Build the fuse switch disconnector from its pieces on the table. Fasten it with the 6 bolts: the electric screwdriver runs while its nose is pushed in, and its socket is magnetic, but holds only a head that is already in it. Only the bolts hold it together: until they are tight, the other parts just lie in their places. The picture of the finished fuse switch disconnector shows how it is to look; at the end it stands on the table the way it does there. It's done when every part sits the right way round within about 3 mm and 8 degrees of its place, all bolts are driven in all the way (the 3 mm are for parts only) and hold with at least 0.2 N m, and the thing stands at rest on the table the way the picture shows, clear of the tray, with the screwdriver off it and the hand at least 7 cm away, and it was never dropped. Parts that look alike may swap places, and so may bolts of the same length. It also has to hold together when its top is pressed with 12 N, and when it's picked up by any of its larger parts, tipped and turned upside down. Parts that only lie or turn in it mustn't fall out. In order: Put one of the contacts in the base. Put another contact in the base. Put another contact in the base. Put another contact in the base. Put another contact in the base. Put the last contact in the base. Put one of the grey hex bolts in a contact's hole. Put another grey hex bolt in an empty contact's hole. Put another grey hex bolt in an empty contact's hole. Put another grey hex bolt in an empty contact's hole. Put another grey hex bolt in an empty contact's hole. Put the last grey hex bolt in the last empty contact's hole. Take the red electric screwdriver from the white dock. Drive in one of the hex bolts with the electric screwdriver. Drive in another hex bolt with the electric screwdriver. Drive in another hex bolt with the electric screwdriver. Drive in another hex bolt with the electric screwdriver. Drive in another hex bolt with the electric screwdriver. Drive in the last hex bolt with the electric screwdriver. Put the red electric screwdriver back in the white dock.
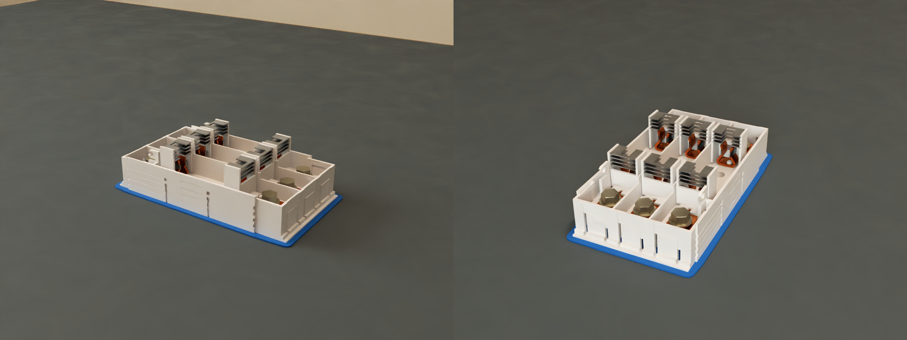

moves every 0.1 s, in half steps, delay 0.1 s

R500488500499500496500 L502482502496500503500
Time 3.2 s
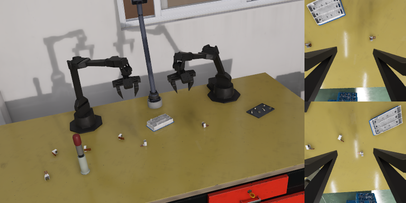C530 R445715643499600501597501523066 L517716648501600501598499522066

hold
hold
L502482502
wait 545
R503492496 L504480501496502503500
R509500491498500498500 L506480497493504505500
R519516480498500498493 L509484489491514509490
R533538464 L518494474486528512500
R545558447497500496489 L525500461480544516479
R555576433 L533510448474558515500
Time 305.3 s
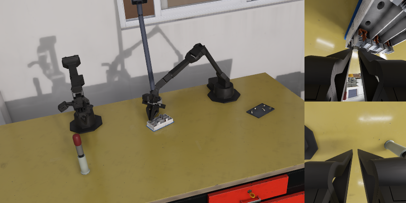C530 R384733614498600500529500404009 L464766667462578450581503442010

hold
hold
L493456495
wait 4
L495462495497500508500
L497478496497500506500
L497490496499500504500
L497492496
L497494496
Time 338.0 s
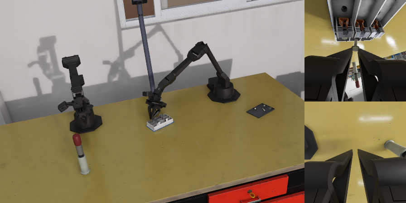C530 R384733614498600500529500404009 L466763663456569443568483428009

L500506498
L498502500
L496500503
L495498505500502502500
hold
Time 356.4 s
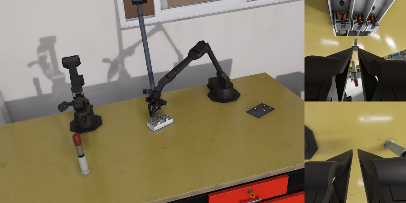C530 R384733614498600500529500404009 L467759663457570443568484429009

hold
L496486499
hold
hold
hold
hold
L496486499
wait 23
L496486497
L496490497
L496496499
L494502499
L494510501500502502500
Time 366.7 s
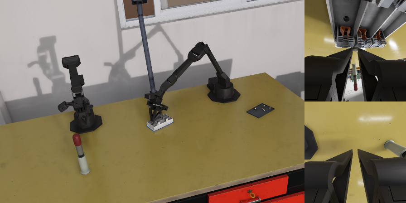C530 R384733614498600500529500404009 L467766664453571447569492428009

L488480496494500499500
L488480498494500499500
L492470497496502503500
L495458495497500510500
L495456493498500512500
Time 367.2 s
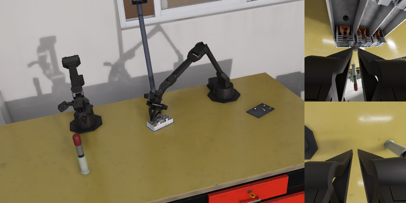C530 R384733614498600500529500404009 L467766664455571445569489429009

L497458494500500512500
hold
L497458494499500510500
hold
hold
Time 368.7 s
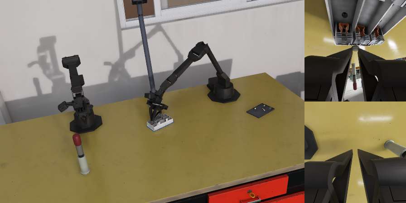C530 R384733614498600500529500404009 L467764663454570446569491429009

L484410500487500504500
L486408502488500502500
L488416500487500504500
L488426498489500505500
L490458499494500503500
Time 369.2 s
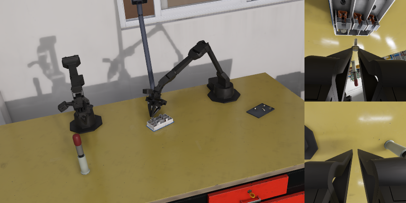C530 R384733614498600500529500404009 L467757663457570443569484429009

L494490501496500499500
L494500501
L494504501
hold
L496494501500502502500
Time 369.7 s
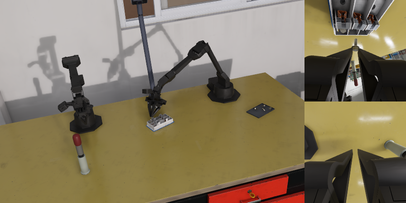C530 R384733614498600500529500404009 L466758663458569441569483430009

L496492501
hold
hold
hold
hold
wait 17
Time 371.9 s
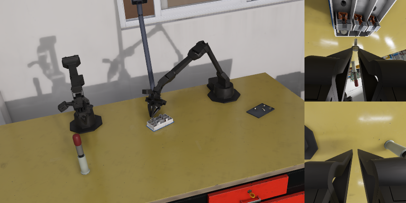C530 R384733614498600500529500404009 L466759664458570442569483429009

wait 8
L496490499
L496494499
L496500499
L496506499
L496512499
L496516501
L496516501500502502500
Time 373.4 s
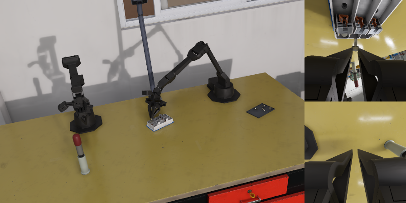C530 R384733614498600500529500404009 L466761664458570442569483430009

L498514502
L500512498
L501508496500500502500
L501504494
L499500496
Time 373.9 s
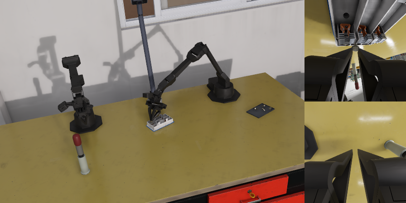C530 R384733614498600500529500404009 L466765664457570443569484429009

L498498500
L496496503
hold
L495496505
hold
L495496505500502500500
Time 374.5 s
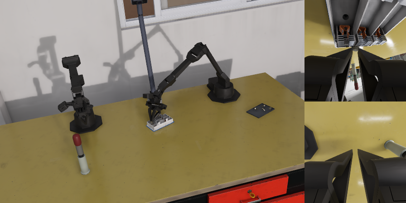C530 R384733614498600500529500404009 L466766664458570442569484430009

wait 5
L496494503500500502500
L496492501
L496490501
hold
L496492501
L496492503
hold
hold
L496494503
hold
hold
L496494503500502502500
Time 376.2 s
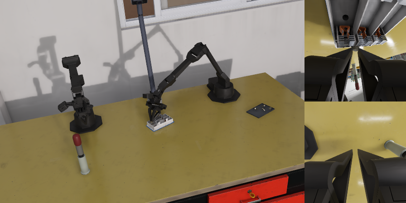C530 R384733614498600500529500404009 L466766664457570442568483429009

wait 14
L496492503
L494486501
L492468501497500506500
L492454499497500510500
L492450497
L494456497
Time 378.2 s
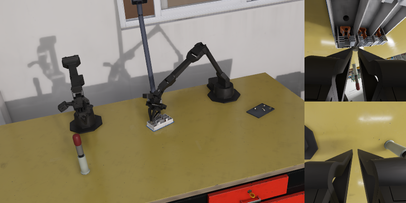C530 R384733614498600500529500404009 L466766664457570443568483429009

L496474499497500506500
L498492500500500502500
L498496502
L498498502
hold
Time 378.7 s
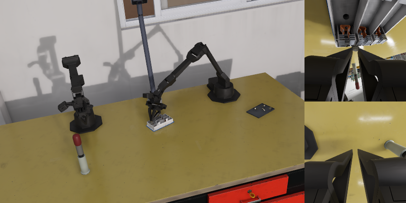C530 R384733614498600500529500404009 L466766664457570442568483429009

hold
L496494503
hold
hold
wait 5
L496490501
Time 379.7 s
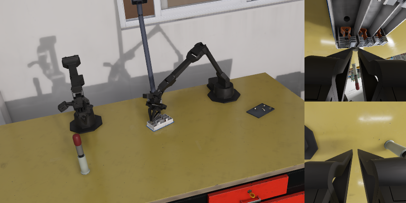C530 R384733614498600500529500404009 L466766664457570442568483429009

L496490499
L498490498
L499488494
L499476494499500506500
L499462492499498510500
L499458492500498512500
L499454492502500514500
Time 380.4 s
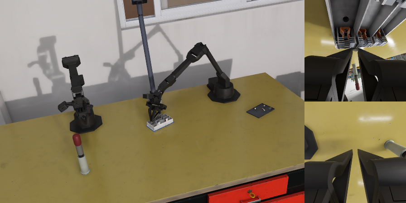C530 R384733614498600500529500404009 L466767664457570443568483429009

L497452492504502517500
L497454492508502517500
L497456492508500519500
L497458492510500519500
L497456492510500519500
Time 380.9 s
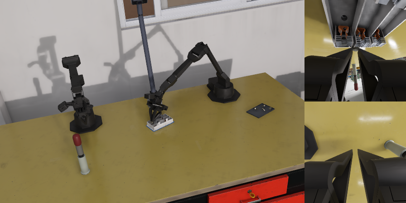C530 R384733614498600500529500404009 L467766663453570447568491428009

L499456492508500519500
L499456492508498519500
L497456494506498519500
L497456494504500515500
hold
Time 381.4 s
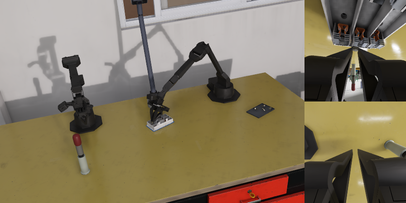C530 R384733614498600500529500404009 L467765662448570451569502428009

hold
hold
hold
hold
hold
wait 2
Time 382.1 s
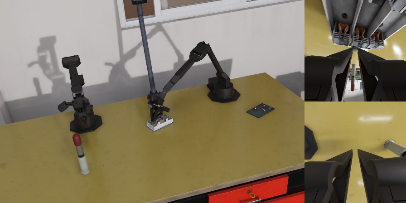C530 R384733614498600500529500404009 L468765662447571453569504428009

L495456493
hold
hold
hold
hold
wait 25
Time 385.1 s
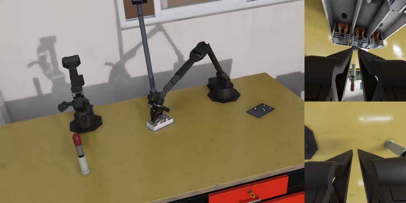C530 R384733614498600500529500404009 L468765662447571453569505428009

hold
hold
hold
hold
hold
hold
hold
hold
hold
hold
hold
hold
hold
hold
hold
hold
hold
hold
hold
hold
hold
hold
hold
hold
hold
hold
hold
hold
hold
hold
hold
hold
hold
hold
hold
hold
hold
hold
hold
hold
hold
hold
hold
hold
hold
hold
hold
L493460495
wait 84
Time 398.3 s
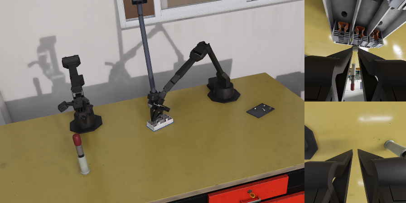C530 R384733614498600500529500404009 L468764662447570453569505428009

hold
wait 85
L494476497497500506500
L494488499499500504500
L494496499
L494498501500502502500
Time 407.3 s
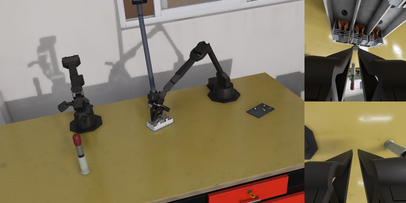C530 R384733614498600500529500404009 L468764662446570453569505428009

hold
L496494501
hold
L494492499
hold
hold
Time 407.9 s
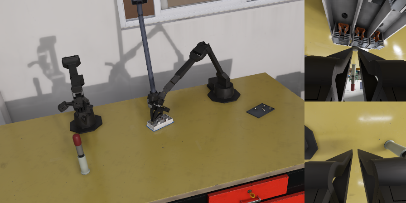C530 R384733614498600500529500404009 L468765662446570453569505428009

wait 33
L494486499
hold
hold
hold
hold
hold
hold
hold
hold
hold
hold
hold
hold
hold
hold
hold
hold
hold
L494476499
L492462499497500508500
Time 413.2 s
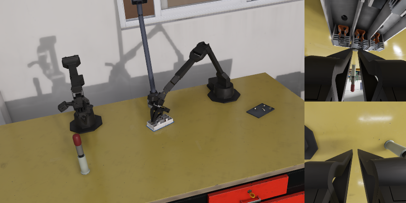C530 R384733614498600500529500404009 L468766662447571454569505428009

hold
L494476499497500506500
L496488499497502504500
L496490501
L496492501
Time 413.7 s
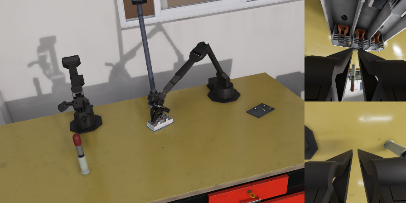C530 R384733614498600500529500404009 L468766662446570454569505428009

hold
hold
hold
hold
hold
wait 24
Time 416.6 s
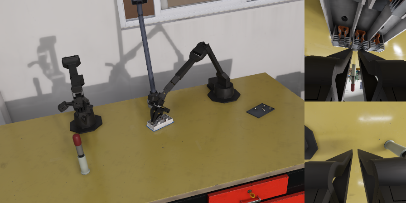C530 R384733614498600500529500404009 L468766662446570454569505428009

hold
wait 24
L496488499500500502514
L496488499500500502505
hold
hold
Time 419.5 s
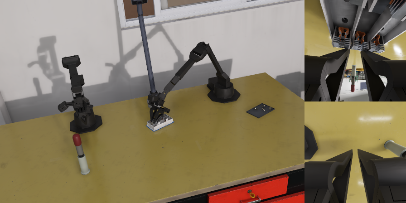C530 R384733614498600500529500404009 L468767662446571454569505428023

hold
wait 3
L492476497497500504500
L489456492495500507500
L485436490493500509500
L485418490492500511500
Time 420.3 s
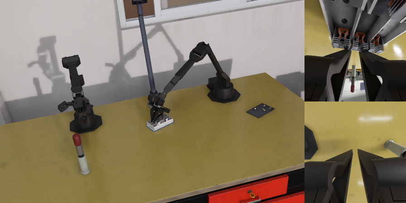C530 R384733614498600500529500404009 L468767662447571454569505428014

L490402485492498511500
L504388472492494511500
L523388451495486507500
L550396424497476504500
L573408403500468502504
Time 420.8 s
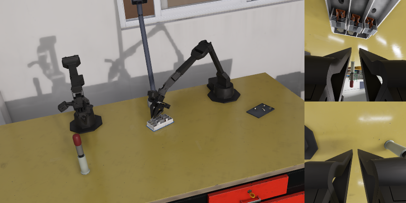C530 R384733614498600500529500404009 L470757659448570451571504430014

L591418391502464500500
L601424392502462498500
L608428397504462497500
L613430406504464499500
L618430413506464499500
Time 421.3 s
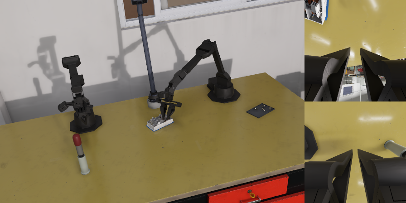C530 R384733614498600500529500404009 L490751639467576445586501449018

L622428419506464499500
L627428426508464499503
L628430434508464499500
L633430443510464499497
L635432451512464502500
